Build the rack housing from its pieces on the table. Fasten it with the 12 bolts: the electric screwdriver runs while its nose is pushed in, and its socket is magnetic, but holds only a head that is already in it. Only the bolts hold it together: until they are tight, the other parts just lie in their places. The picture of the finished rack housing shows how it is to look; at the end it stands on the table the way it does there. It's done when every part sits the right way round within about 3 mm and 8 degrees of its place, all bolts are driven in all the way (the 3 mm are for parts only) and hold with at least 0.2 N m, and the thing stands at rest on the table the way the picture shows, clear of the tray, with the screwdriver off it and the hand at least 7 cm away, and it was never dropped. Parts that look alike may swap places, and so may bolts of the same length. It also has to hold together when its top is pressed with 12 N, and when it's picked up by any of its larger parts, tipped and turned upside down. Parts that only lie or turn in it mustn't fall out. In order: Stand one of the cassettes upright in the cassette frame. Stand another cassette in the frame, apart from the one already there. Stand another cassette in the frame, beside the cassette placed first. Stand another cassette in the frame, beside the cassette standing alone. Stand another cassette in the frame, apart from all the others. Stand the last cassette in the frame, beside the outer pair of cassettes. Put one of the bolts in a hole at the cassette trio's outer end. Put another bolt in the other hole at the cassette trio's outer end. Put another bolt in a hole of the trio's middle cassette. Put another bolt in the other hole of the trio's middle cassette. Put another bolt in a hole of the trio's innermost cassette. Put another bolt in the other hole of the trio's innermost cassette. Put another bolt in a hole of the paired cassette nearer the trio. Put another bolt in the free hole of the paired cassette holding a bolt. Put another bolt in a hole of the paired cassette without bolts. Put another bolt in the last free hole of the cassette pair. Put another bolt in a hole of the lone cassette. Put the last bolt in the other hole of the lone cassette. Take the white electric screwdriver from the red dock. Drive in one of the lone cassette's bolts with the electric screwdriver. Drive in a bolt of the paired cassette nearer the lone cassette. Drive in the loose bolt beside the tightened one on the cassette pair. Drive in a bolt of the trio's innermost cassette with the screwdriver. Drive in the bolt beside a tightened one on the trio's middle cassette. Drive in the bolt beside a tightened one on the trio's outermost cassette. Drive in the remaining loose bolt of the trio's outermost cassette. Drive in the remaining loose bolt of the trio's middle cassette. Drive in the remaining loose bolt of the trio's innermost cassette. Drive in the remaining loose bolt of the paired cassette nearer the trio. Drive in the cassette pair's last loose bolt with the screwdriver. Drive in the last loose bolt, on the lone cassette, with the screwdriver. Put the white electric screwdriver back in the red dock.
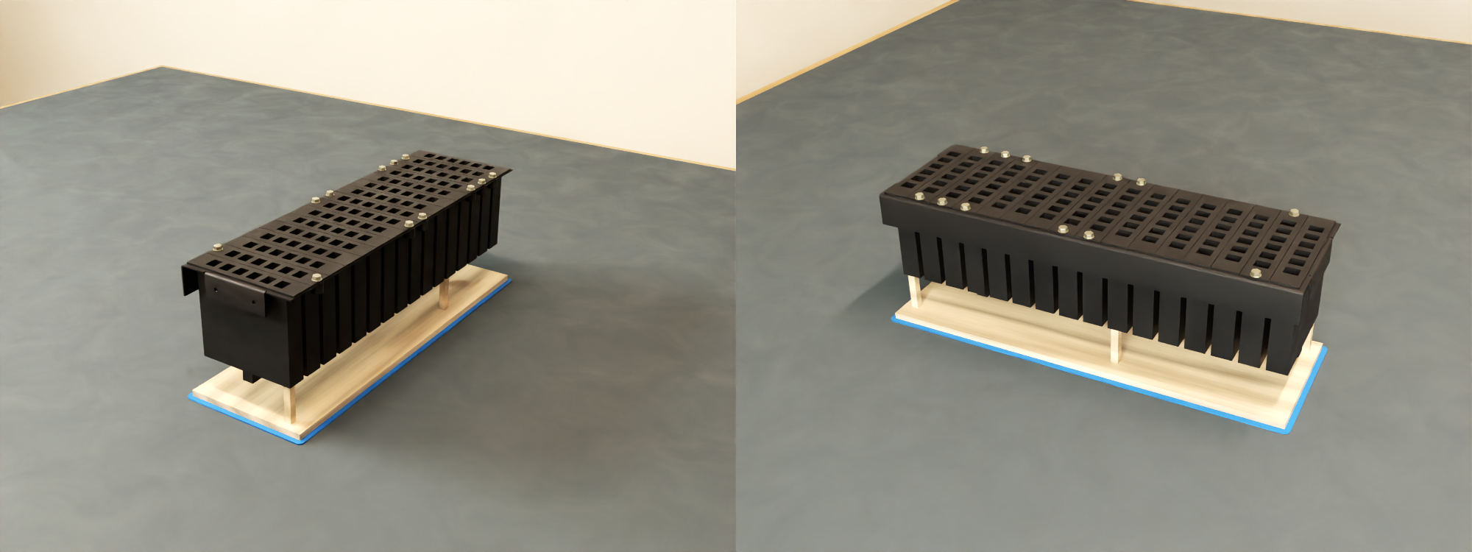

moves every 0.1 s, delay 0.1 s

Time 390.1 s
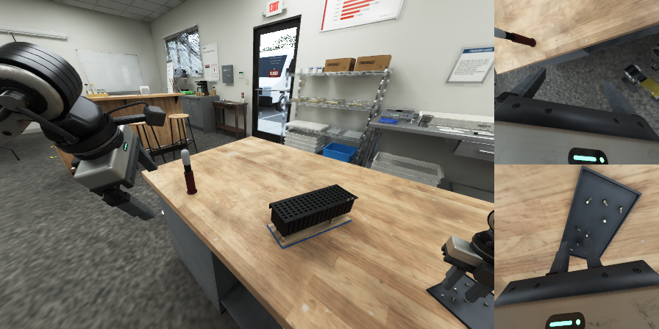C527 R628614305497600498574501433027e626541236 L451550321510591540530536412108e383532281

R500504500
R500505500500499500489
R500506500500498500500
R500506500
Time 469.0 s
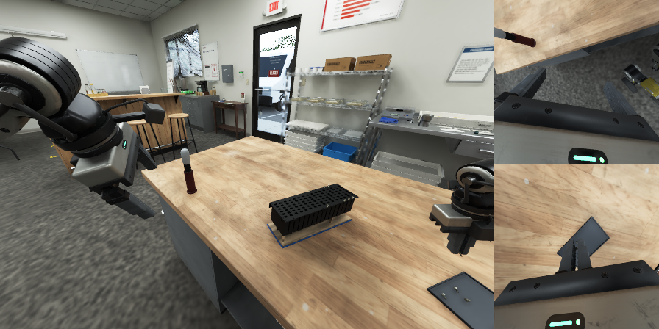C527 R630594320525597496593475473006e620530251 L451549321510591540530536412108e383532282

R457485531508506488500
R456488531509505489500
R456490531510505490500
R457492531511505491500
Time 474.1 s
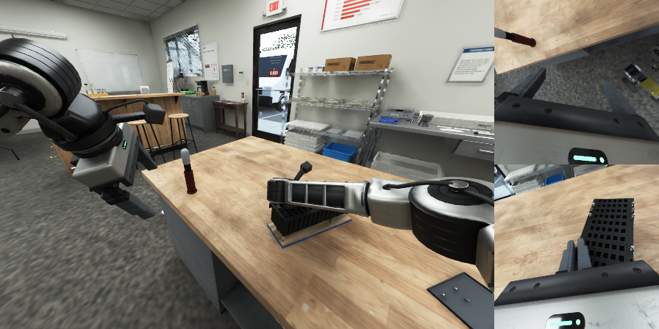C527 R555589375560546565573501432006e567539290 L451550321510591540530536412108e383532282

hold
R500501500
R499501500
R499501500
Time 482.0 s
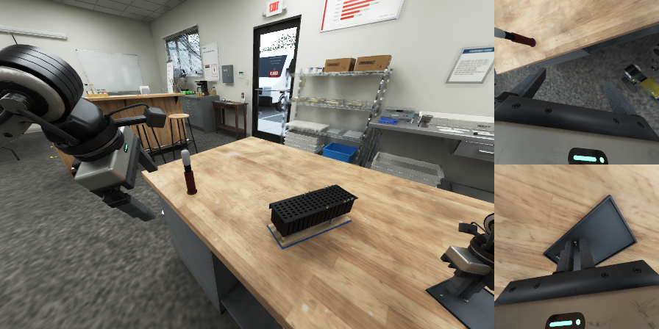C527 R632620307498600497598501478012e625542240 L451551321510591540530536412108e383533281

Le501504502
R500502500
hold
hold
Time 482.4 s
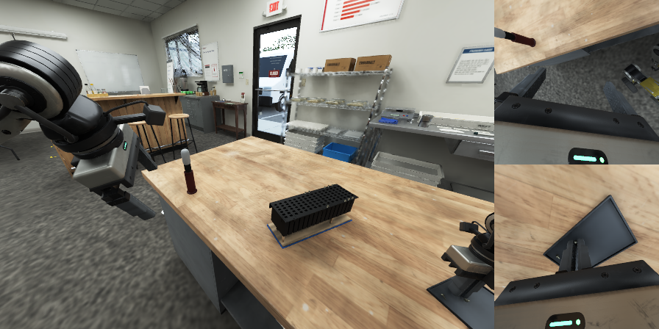C527 R632619307498600497598501478006e626541240 L451550321510591540530536412108e383532282

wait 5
R500501500
R500500500
R501497500e500495502
R503495499
R505494499
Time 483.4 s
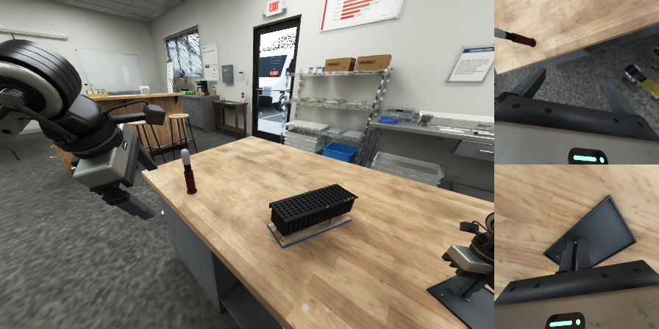C527 R633618307498600497598501478006e625540240 L451550321510591540530536412108e383533282

R508497497
R510499497
R509501497
R507503498
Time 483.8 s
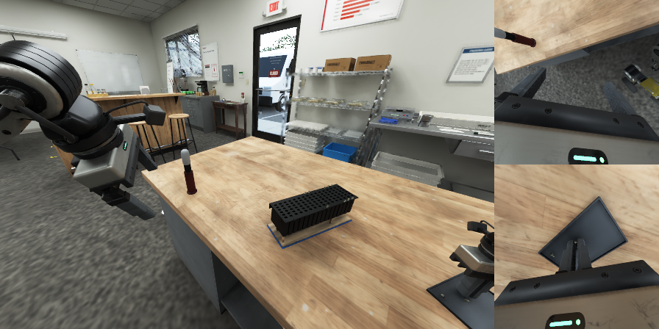C527 R636617306498600497598501478006e626539239 L451550321510591540530536412108e383532282

R504504499
R502505500
R500504501
R500503500499500500514
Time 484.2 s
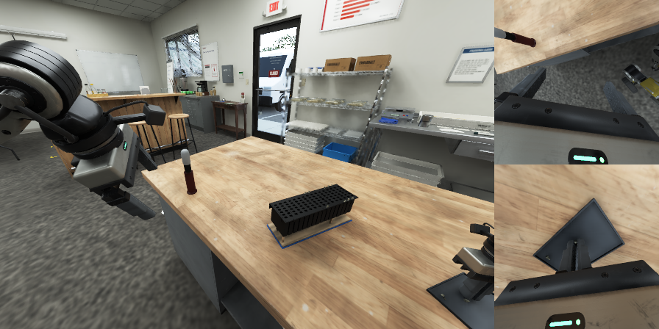C527 R637619305498600497598501478006e626540239 L451550321510591540530536412108e383532282

R500502500500499500508
hold
hold
hold
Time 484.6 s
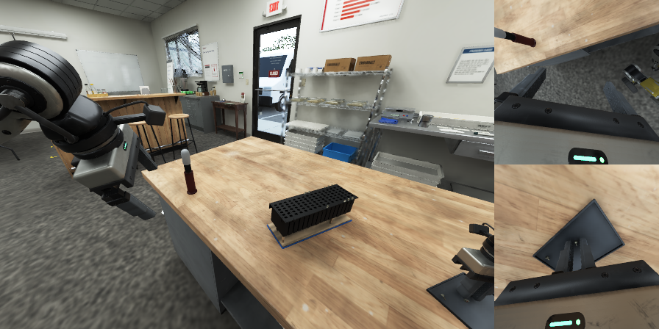C527 R638619306498600497598501479014e626540240 L451550321510591540530536412108e383532282

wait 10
R500501500
R500501500499501500500
R500500501
R501500503500501500500
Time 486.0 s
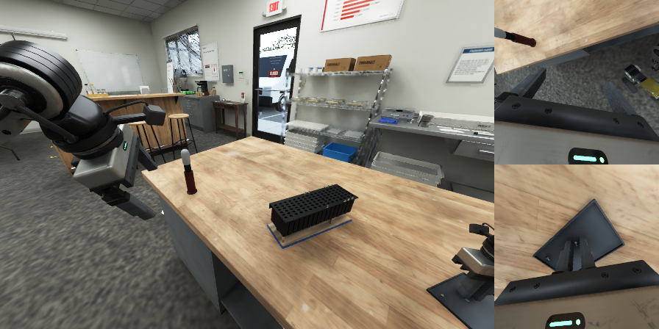C527 R638619306498600497598501478014e625540240 L451550321510591540530536412108e383532282

R501500505500501500500
R501499506500502500500
R502500506500502500503
R502501504
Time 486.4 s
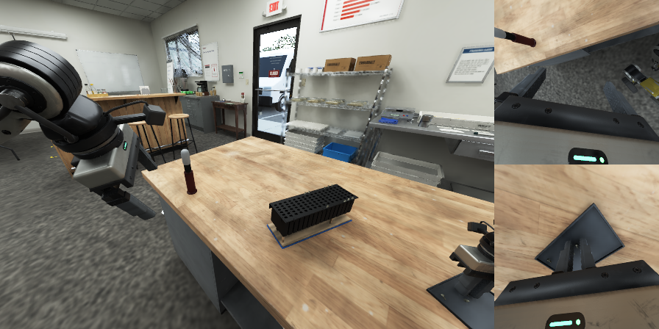C527 R638619307498600496597501476014e625540242 L451550321510591540530536412108e383532282

R501501503500501500495
R500501502
hold
R500502501500500500488
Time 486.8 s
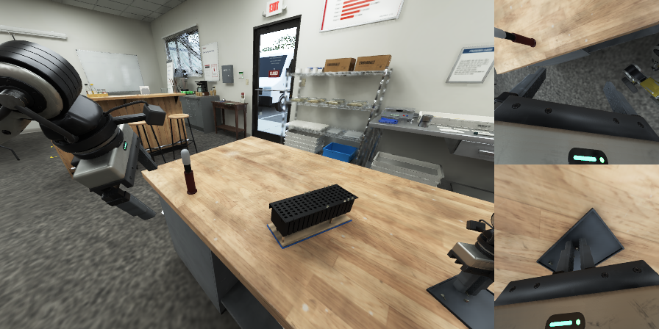C527 R638619309498600496597501475012e624541243 L451550321510591540530536412108e383532282

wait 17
R500501500
R500500500
R499496500
R498488502501502498500
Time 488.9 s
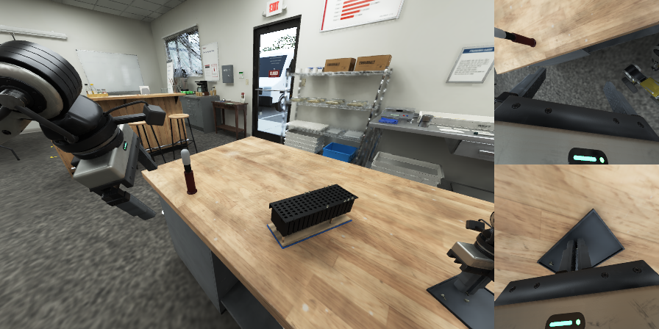C527 R638619309498600496597501475006e624541243 L451550321510591540530536412108e383532282

R495480504503504496500
R490472507504506493500
R485467509504508491500
R479463513506510489500
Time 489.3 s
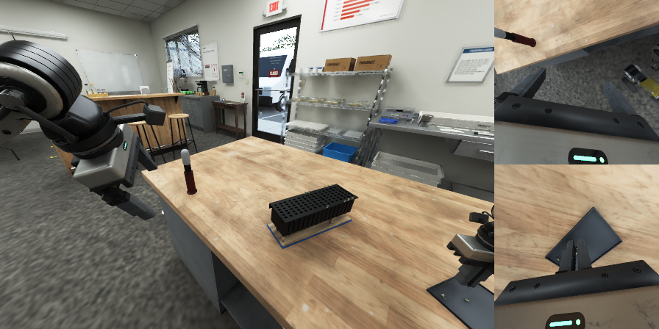C527 R636611310504600500595496470006e625537241 L451550321510591540530536412108e383532282

R473462517507511488500
R467465521508512487500
R463470524509513487500e490483522
R459475526510512487500
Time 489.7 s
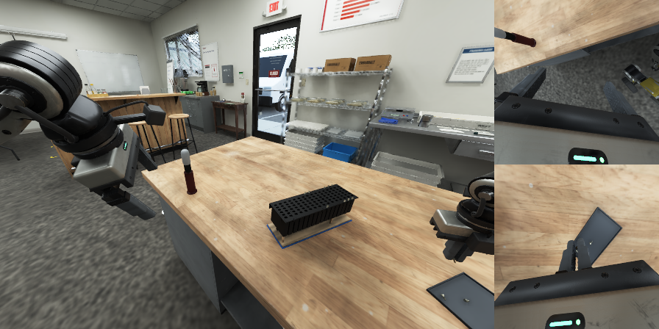C527 R625596317522597508587484454006e624532242 L451550321510591540530536412108e383532282

R456479527510512488500
R455484527511511489500
R456487528512511489500
R455489529512511489500e465492542
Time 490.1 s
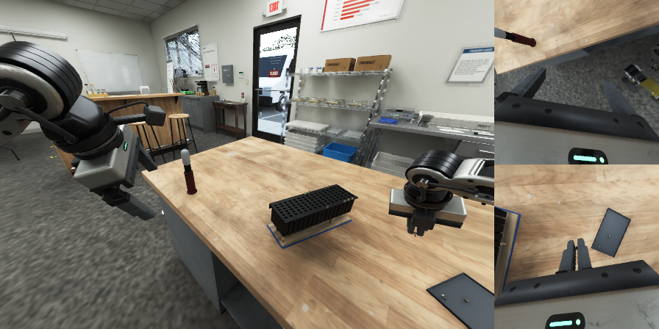C527 R607586328541590516574477437006e617526256 L451550321510591540530536412108e383533282

R453491531512510489500
R453493530514510488500
R453497528516510488500
R455501526517510488500
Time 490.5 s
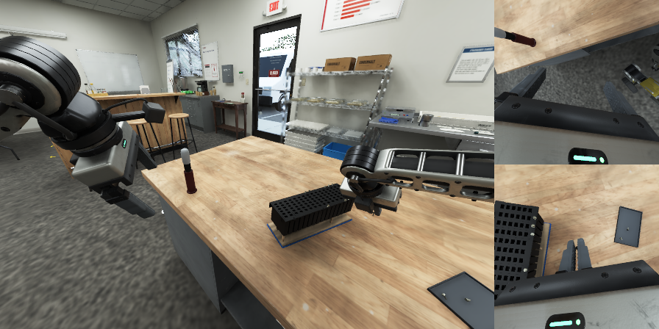C527 R588581340559577524559479422006e600523274 L451549321510591540530536412108e383532282

R457503525518510488500
R464505521518508488500
R471507517516507490500
R480508512513505492500
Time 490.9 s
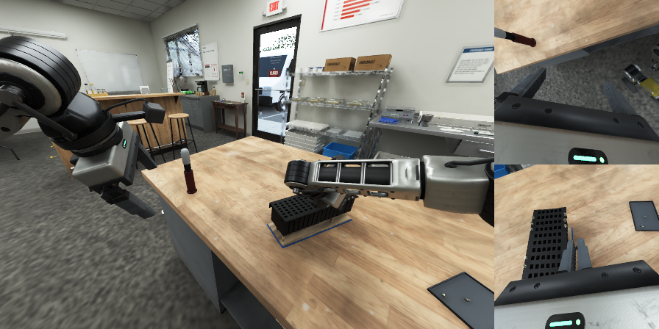C527 R570582351575558531544491411006e578528287 L451549321510591540530536412108e383532282

R486507508510503494500
R493506504505502497500
R499505501502501499500
hold
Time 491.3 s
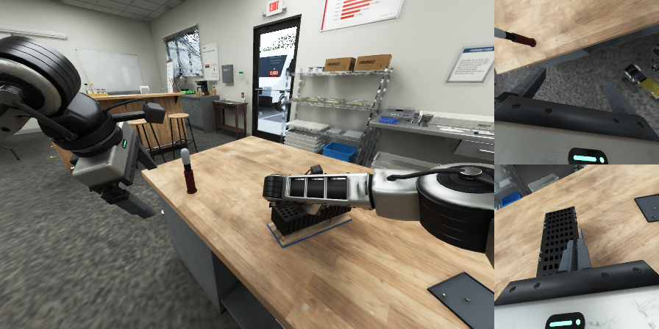C527 R563585354582546534538500408006e567534290 L451549321510591540530536412108e383532282

hold
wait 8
R500501500
R500503500
R499505500
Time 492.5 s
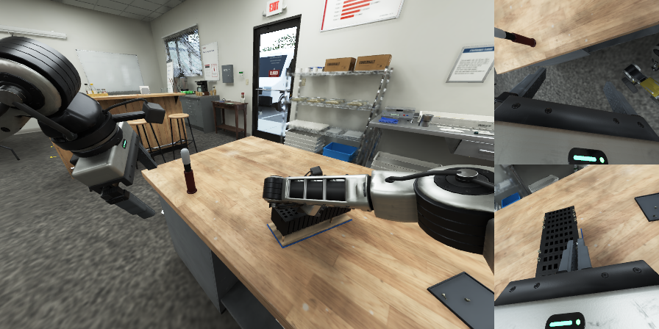C527 R563586354582546534538501408006e567535290 L451549321510591540530536412108e383532282

R499505500
R500503500
R500503500
hold
